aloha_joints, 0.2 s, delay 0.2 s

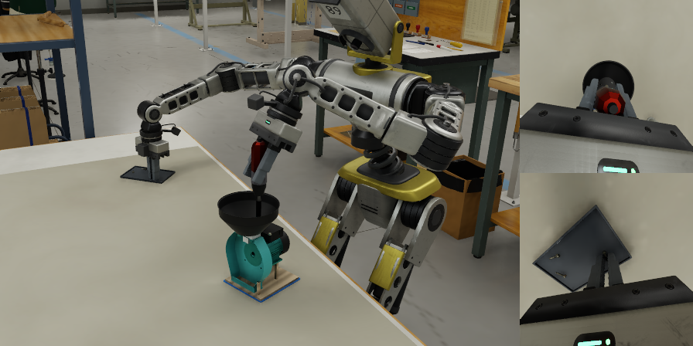R joints 34 80 -48 76 85 -75 -12, 373 -564 15, 0 0 -100, -10 99 0, 8. L joints 90 32 -68 94 70 -91 44, 551 109 276, 47 -12 -87, -26 -97 -1, 30. Torso joints 352. Base. Camera 1278 920 724, -62 -68 -38, -74 67 1
[1.566, 0.554, -1.191, 1.649, 1.221, -1.594, 0.762, 0.27, 0.600, 1.390, -0.833, 1.323, 1.480, -1.315, -0.218, 0.07, 0.352, 0.000, 0.000, 0.000]

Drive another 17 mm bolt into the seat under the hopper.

[1.561, 0.555, -1.189, 1.646, 1.225, -1.590, 0.760, 0.00, 0.600, 1.388, -0.833, 1.320, 1.479, -1.313, -0.219, 0.08, 0.352, 0.000, 0.000, 0.000]
